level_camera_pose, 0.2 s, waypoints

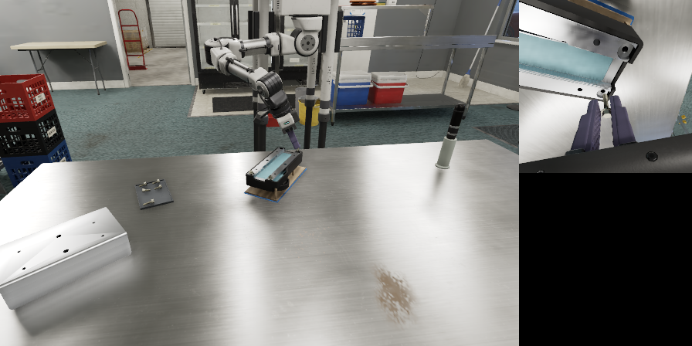R 122 422 1001, 41 91 4, -9 -1 100, 14. Base. Camera 520, 0 47 88, 100 1 0
R530605500541591504491499600014 B500500500

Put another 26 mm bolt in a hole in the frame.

R530606500541591504490500600009
